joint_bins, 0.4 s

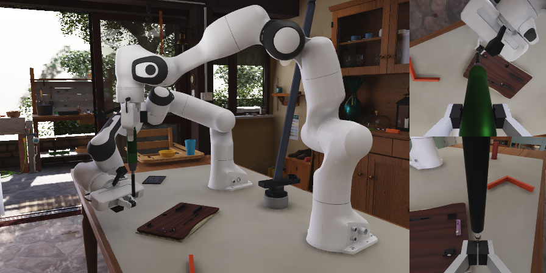R joints -20 69 51 89 27 63 58, 606 17 107, -48 83 -27, 87 50 0, 2. L joints 8 15 26 100 -8 66 16, 598 29 336, 1 0 -100, -34 -94 0, 33. Camera 863 1145 487, -42 -90 -14, -90 43 -1

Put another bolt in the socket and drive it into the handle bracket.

127 127 128 129 128 128 128 1 129 128 127 128 128 128 138 0
